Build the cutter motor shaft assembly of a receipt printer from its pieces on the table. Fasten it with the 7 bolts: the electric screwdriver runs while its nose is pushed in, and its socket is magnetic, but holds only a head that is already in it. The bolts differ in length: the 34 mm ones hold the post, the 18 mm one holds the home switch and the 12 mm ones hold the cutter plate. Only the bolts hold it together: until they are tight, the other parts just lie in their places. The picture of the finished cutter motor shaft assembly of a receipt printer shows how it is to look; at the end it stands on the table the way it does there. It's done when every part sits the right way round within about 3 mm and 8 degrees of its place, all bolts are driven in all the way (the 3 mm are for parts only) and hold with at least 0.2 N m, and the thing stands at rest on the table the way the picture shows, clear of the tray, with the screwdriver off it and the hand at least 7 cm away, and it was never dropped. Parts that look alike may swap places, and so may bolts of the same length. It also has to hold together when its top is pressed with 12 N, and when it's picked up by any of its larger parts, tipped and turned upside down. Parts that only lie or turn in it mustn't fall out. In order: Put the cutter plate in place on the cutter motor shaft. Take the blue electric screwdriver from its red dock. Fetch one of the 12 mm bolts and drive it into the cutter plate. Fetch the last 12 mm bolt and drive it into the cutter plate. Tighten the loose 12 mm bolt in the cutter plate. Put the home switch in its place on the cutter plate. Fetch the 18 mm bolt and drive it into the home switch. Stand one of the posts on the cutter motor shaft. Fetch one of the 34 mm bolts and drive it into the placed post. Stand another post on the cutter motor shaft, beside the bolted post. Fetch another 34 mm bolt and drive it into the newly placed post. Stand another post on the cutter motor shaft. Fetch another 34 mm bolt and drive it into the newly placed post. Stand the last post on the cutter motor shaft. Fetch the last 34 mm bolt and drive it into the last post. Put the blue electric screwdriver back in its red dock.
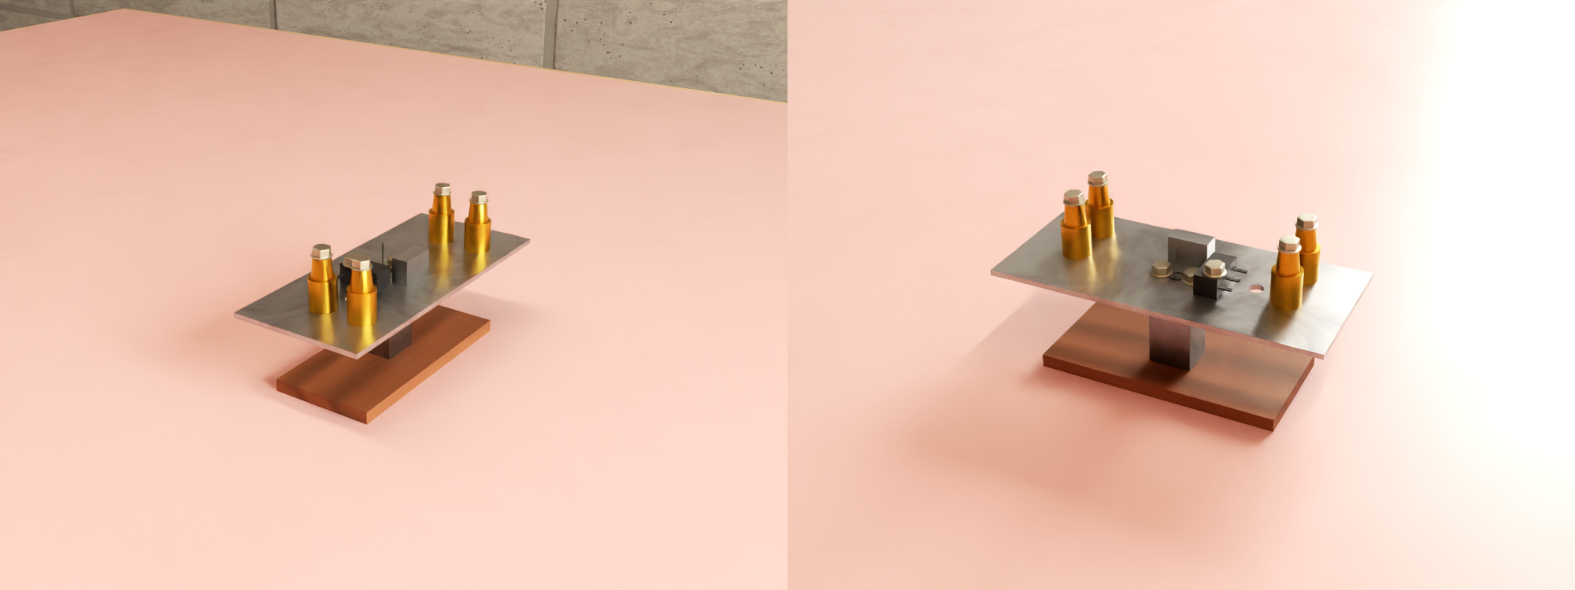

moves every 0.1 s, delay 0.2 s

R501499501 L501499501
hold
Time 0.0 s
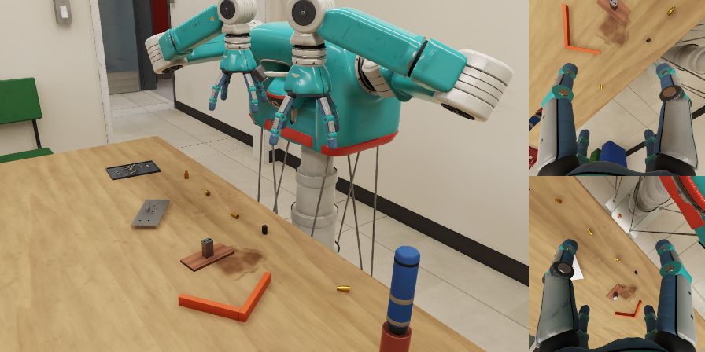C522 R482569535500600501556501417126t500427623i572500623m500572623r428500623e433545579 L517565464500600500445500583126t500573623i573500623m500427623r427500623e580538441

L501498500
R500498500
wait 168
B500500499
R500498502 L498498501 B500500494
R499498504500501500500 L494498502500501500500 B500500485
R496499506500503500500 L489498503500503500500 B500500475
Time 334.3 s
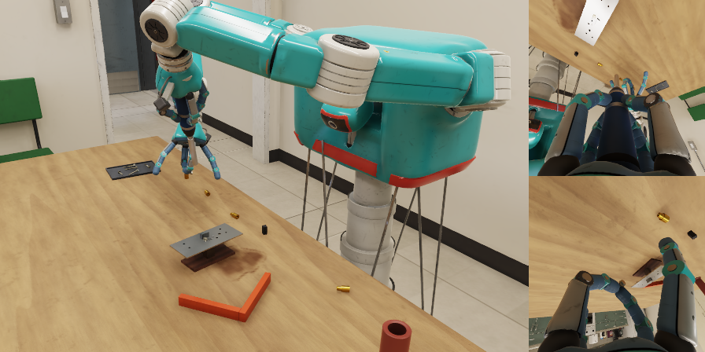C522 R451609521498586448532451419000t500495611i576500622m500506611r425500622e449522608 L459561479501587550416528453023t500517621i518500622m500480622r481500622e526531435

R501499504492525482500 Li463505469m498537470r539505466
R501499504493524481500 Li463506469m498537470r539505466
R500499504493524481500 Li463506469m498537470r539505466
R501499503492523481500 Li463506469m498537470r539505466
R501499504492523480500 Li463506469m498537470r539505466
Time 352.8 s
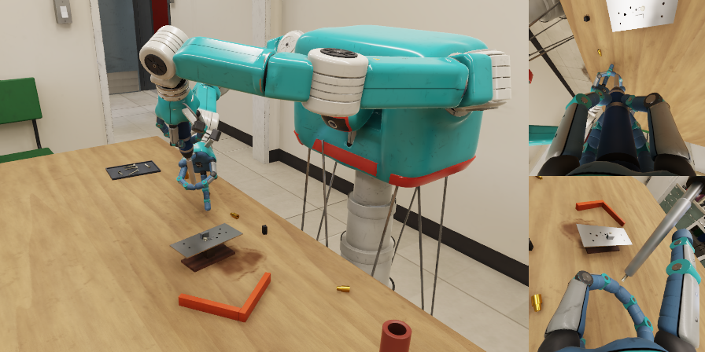C522 R457614508499550413403520513000t500495610i588500615m500505610r412500615e459573625 L456575486502587550481550415023t500517622i518500622m500481622r481500622e524536438

Li463506469m498536471r540506466
Li463506469m498536471r540506466
Rt500505496m500492494 L502497499499501500500i463506469m498536471r540506466
Rt500512490i499500501m500483485r502500501 L503497498497503502500i463506469m498536471r540506466
Rt500517483i497500502m500476474r504500503 L505498496495507504500i463506469m498536471r540506466
Rt500517483i496500503m500476473r506500504 L507499494493511506500i463506469m498536471r540506466
R501498498502501498500t500514487i498500502m500478478r504500502 L509499492491513507500i463506469m498536471r540506466
R503499494506502495500t500498503i503500498m500496499r497500498 L510499491489515507500i463506469m498536471r540506466
R503501488512503491500t500469513i505500496m500529513r490500493 L511499491489516506500i463506469m498536471r540506466
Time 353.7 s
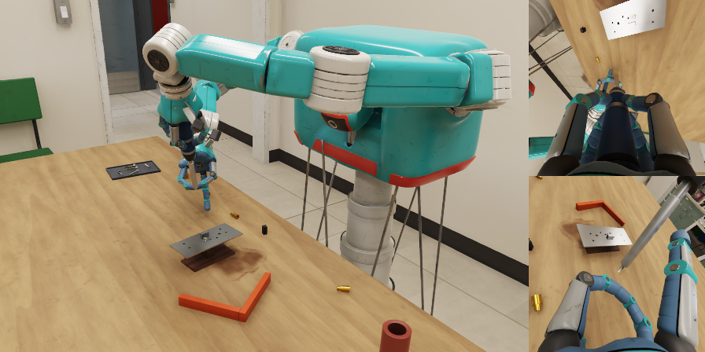C522 R457614508499550413403520513000t500497609i586500616m500504609r415500617e459573625 L458575484502590544470542415023t500517621i518500622m500480622r481500622e525535437

R503503482518504486500t500456513i505500496m500546513r489500492e479491464 L511499492489517505500i463506469m498536471r540506466
R504505477523506482500t500460509r491500493 L511500492489517505500i463506469m498536471r540506466
R505506474526508481500t500477502i504500496 L511501492489517505500i463506469m498536471r540506466
R506507473528509481500 L511501492489517504500i463506469m498536471r540506466
R506507474528509483500i504500497 L511500491489517503500i463506469m498536471r540506466
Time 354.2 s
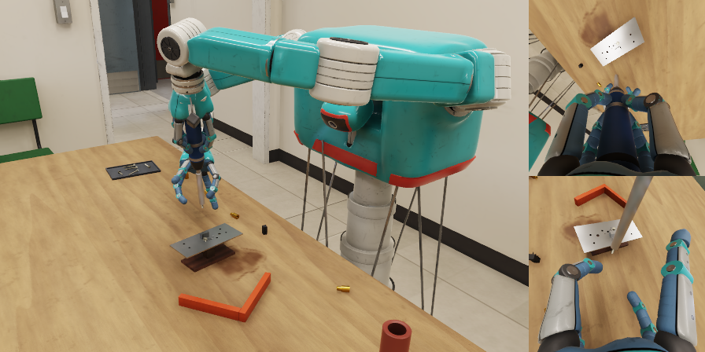C522 R458617501506570429410535527065t500459623i588500615m500538623r407500611e451570610 L463577478501597524441520422023t500517621i518500622m500480622r481500622e527531433

R506507476526509486500i504500497 L510500492490515502500i463506469m498536471r540506466
R506508480523508489500t500499500 L510501494491513501500i463506469m498536471r540506466
R505508486517506492500i503500497 L508501495493510500500i463506469m498536471r540506466
R502508492510504496500i503500497 L505501497496507500500i463506469m498536471r540506466
R501506497505502499500i503500497 L503501499498504500500i463506469m498536471r540506466
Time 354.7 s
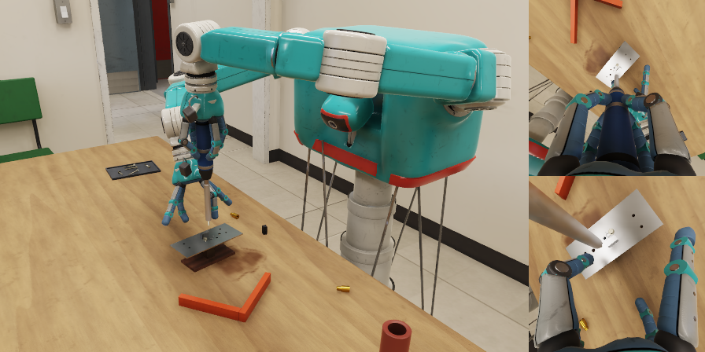C522 R462623488522592468429538560085t500451623i591500613m500549623r404500609e447568577 L468579473500600504420503441023t500517621i518500622m500480622r481500622e529528431

Ri505500496 Li463506469m498536471r540506466
Li463506469m498536471r540506466
R500498500499500500500 Li463506469m498536471r540506466
Li463506469m498536471r540506466
Li463506469m498536471r540506466
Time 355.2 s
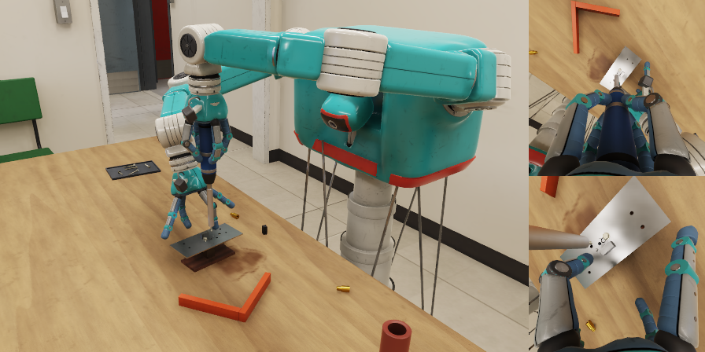C522 R462625486525594477433534566086t500450623i593500611m500549623r404500609e448569570 L470580472500600500416500447023t500517621i518500622m500480622r481500622e529528431

R501499501 Li463506469m498536471r540506466
Li463506469m498536471r540506466
Li463506469m498536471r540506466
Li463506469m498536471r540506466
Li463506469m498536471r540506466
Li463506469m498536471r540506466
Li463506469m498536471r540506466
Li463506469m498536471r540506466
Li463506469m498536471r540506466
Li463506469m498536471r540506466
Li463506469m498536471r540506466
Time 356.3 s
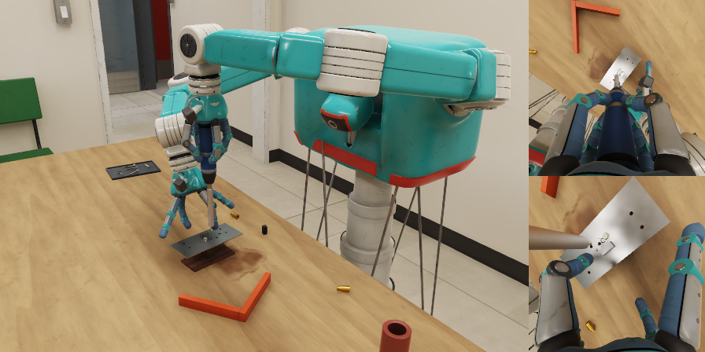C522 R462626486525594476433535566086t500450623i596500609m500549623r404500609e448569571 L470580472501600500416501446023t500517621i518500622m500480622r481500622e529528431

Li463506469m498536471r540506466
Li463506469m498536471r540506466
Li463506469m498536471r540506465
Li463506469m498536471r540506465
Li463506469m498536471r540506466
Li463506469m498536471r540506466
Li463506468m498536471r540506465
Li463506469m498536471r540506465
Li463506469m498536471r540506465
Li463506469m498536471r540506465
Li463506468m498536471r540506465
Li463506468m498536471r540506465
Li463506468m498536471r540506465
Li463507469m498536471r540506465
Li463507469m498536471r540506465
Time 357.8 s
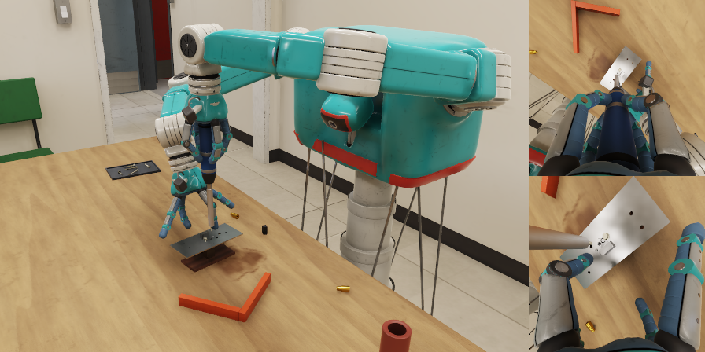C522 R462626486525594476433535566086t500450623i596500609m500549623r404500609e448569571 L470580472500600500416501446023t500517621i518500622m500480622r481500622e529528431

Li463507468m498536471r540506465
Li463507468m498536471r540506465
Li463507468m498536471r540506465
Li463507469m498536471r540506465
Li463507469m498536471r540506465
Li463507468m498536471r540506465
Li463507468m498536471r540506465
Li463507468m498536471r540506465
Li463507469m498536471r540506465
Li463507469m498536471r540506465
Li463507468m498536471r540506465
Li463507468m498536471r540506465
Li463507468m498536471r540506465
Li463507468m498536471r540506465
Li463507468m498536471r540506465
Li463507468m498536471r540506465
Li463507469m498536471r540506465
Li463507468m498536471r540506465
Li463507468m498536471r540506465
Li463507468m498536471r540506465
Li463507468m498536471r540506465
Li463507468m498536471r540506465
Li463507468m498536471r540506465
Li463507468m498536471r540506465
L501498501i463507468m498536471r540506465
L501500501i463507468m498536471r540506465
L500503500i463507468m498536471r540506465
L500504500i463507468m498536471r540506465
L500503501i463507468m498536471r540506465
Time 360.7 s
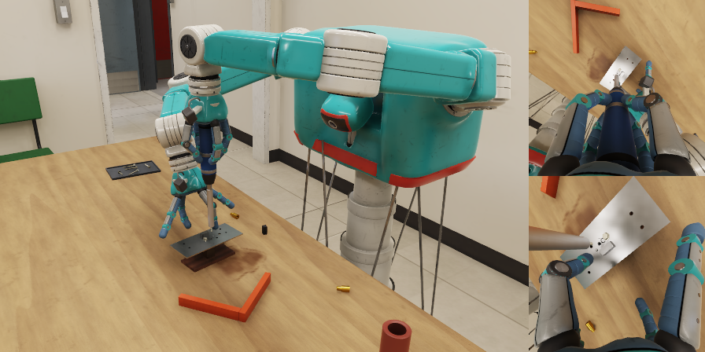C522 R462626486525594476433535566086t500450623i596500609m500549623r404500609e448569571 L470581472500600500416501446023t500517621i518500622m500480622r481500622e529528431

L500502501i463507468m498536471r540506465
L500502500i463507468m498536471r540506465
L500502500i463507468m498536471r540506465
L501501501i463507468m498536471r540506465
L501500501i463507468m498536471r540506465
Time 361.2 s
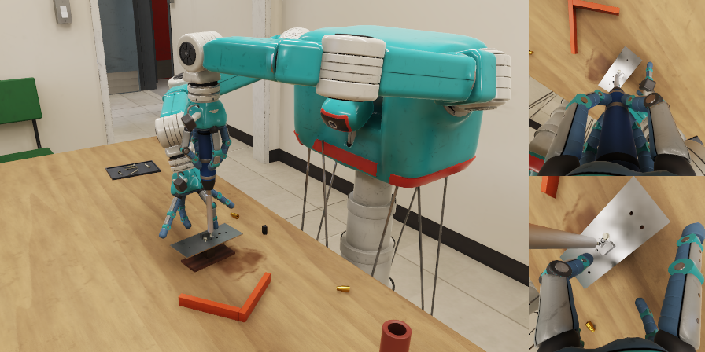C522 R462626486525594476433535566086t500450623i596500609m500549623r404500609e448569571 L469584472501600500416501446023t500517621i518500622m500480622r481500622e529530431

L501499500i463507468m498536471r540506465
L501499500i463507468m498536471r540506465
L501499500i463507468m498536471r540506465
L501500501i463507468m498536471r540506465
Li463507468m498536471r540506465
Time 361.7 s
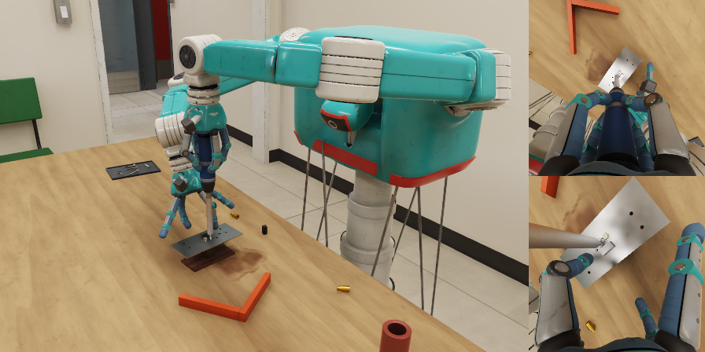C522 R462626486525594476433535566086t500450623i596500609m500549623r404500609e448569571 L469585472500600500416501446023t500517621i518500622m500480622r481500622e529530431

L501500501i463507468m498536471r540506465
L501500501i463507468m498536471r540506465
L502500501i463507468m498536471r540506465
Li463507468m498536471r540506465
L501499500i463507469m498536471r540506465
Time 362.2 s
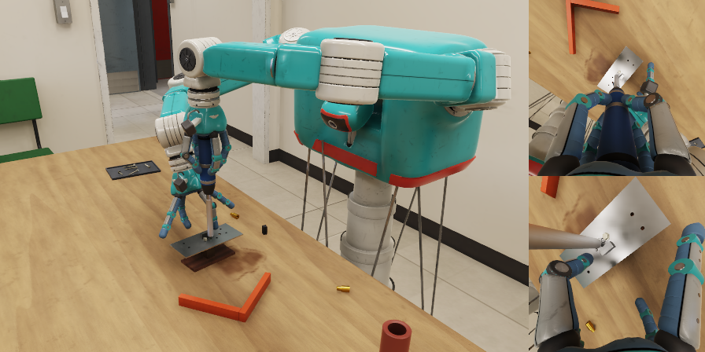C522 R462626486525594476433535566086t500450623i596500609m500549623r404500609e448569571 L469586472501600500416501446023t500517621i518500622m500480622r481500622e529531431

Li463507469m498536471r540506465
L501500500i463507468m498536471r540506465
L501500501i463507468m498536471r540506465
L501498501i463507469m498536471r540506465
Li463507468m498536471r540506465
Li463507469m498536471r540506465
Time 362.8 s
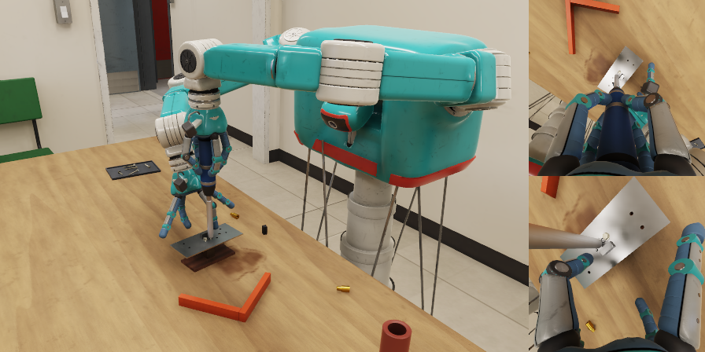C522 R462625486525594476433535566086t500450623i596500609m500549623r404500609e448569571 L469587472500600500416500446023t500517621i518500622m500480622r481500622e529531431

Li463507469m498536471r540506465
Li463507469m498536471r540506465
Li463507469m498536471r540506465
Li463507469m498536471r540506465
Li463507469m498536471r540506465
Li463507468m498536471r540506465
Li463507469m498536472r540506465
Li463507469m498536472r540506465
Li463507469m498536471r540506465
L501499500i463507469m498536471r540506465
L501501500i463507469m498536472r540506465
L501502500i463507469m498536472r540506465
L501503500i463507468m498536471r540506465
L501504501i463507468m498536471r540506465
Li463507468m498536471r540506465
L501503500i463507469m498536471r540506465
L501503500i463507469m498536472r540506465
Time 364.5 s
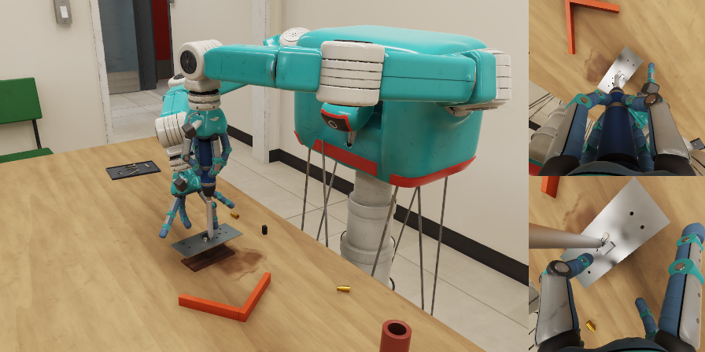C522 R462625486525594476433535566086t500450623i596500609m500549623r404500609e448569571 L469587472500600500416500446023t500517621i518500622m500480622r481500622e529532431

L501503500i463507468m498536471r540506465
L501504500i463507468m498536471r540506465
Li463507468m498536471r540506465
Li463507469m498536472r539506466
Li463507469m498536472r539506466
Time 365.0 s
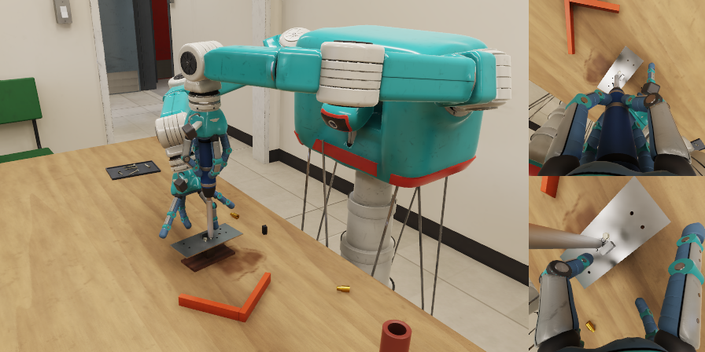C522 R462626486525594476433535566086t500450623i596500609m500549623r404500609e448569571 L469588472500600500416500446023t500517621i518500622m500480622r481500622e529532431

Li463507469m498536471r540506465
L501503501i463507469m498536471r540506465
Li463507469m498536471r540506465
L501503500i463507469m498536472r539506466
L501503500i463507469m498536472r539506466
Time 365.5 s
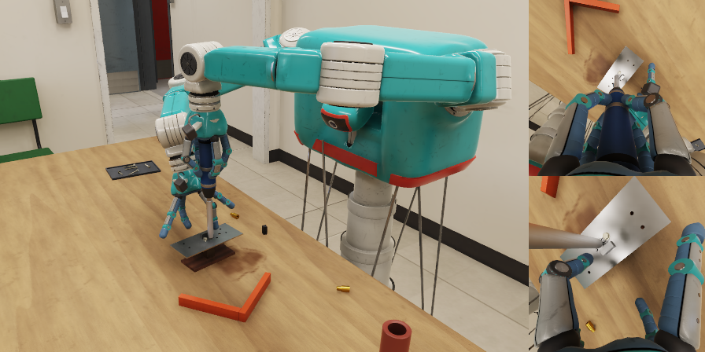C522 R462626486525594476433535566086t500450623i596500609m500549623r404500609e448569571 L469588472500600500416500446023t500517621i518500622m500480622r481500622e529532431

Li463507469m498536472r540506466
Li463507469m498536471r540506465
L501503500i463507469m498536471r540506465
L501504500i463507469m498536472r539506466
Li463507469m498536472r539506466
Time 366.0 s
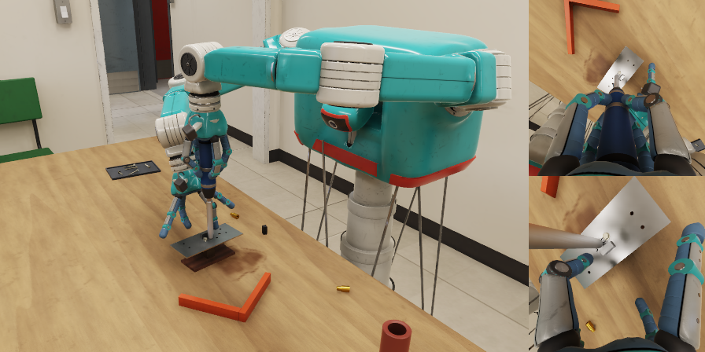C522 R462626486525594476433535566086t500450623i596500609m500549623r404500609e448569571 L469588472500600500416500446023t500517621i518500622m500480622r481500622e529532431

Li463507469m498536471r539506465
Li463507469m498536471r540506465
Li463507469m498536472r539506466
Li463507469m498536471r539506466
Li463507469m498536471r539506466
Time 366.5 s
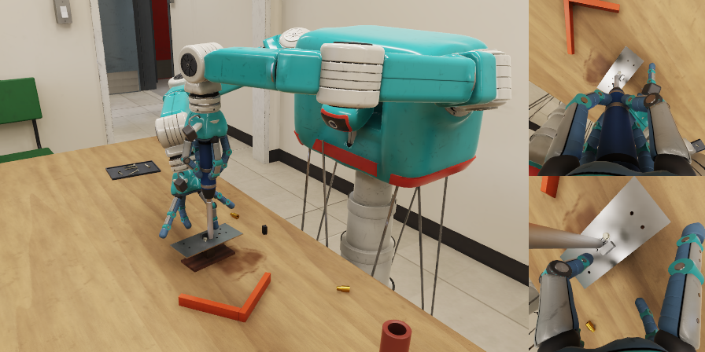C522 R462626486525594476433535566086t500450623i596500609m500549623r404500609e448569571 L469588472500600500416500446023t500517621i518500622m500480622r481500622e529532431

L501504501i463507469m498536471r539506466
L501505501i463507469m498536471r539506466
L501506500i463507469m498536472r539506466
L501506500i463507469m498536472r539506466
L501506500500500500500i463507469m498536472r539506466
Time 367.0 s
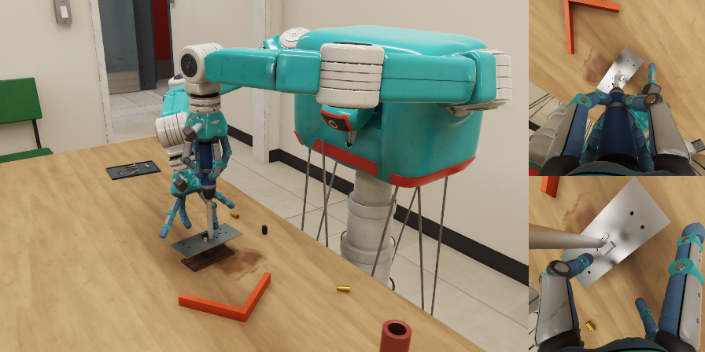C522 R462626486525594476433535566086t500450623i596500609m500549623r404500609e448569571 L469589472500600500416500446023t500517621i518500622m500480622r481500622e528532431

L501507500i463507469m498536472r539506466
Li463507469m498536471r539506465
Li463507469m498536472r539506466
L500507500i463507469m498536471r539506466
Li463507469m498536472r539507467
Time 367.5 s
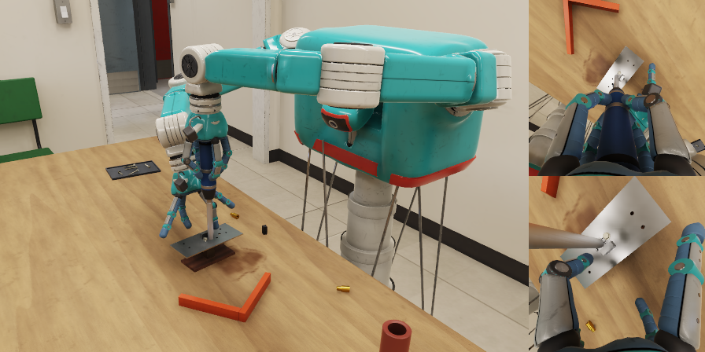C522 R462626486525594476433535566086t500450623i596500609m500549623r404500609e448569571 L469589472500600500416500446023t500517621i518500622m500480622r481500622e529532430

Li463507469m498536472r538507468
Li463507469m498536472r539506466
Li463507469m498536472r539506466
Li463507469m498536472r539506466
Li463507469m498536472r539506467
